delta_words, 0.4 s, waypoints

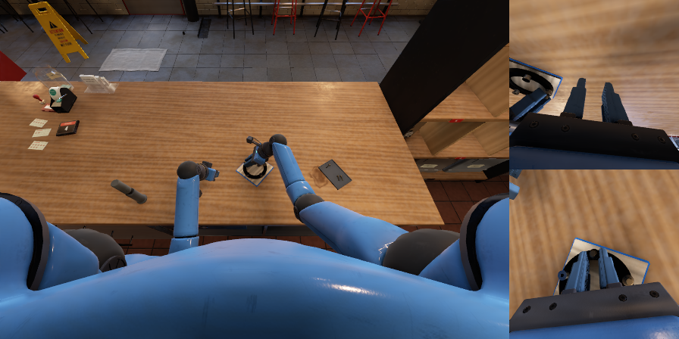R -36 807 468, -60 80 3, 17 9 98, 19. L -195 770 390, 16 89 43, -94 0 35, 28. Base. Head 0 62. Camera 846, 0 88 47, 100 0 0

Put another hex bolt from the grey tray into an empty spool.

R right 32 up 28 near 1 tipaway 1 ccw 3 tipright 2 L right 0 B500500500 E500500
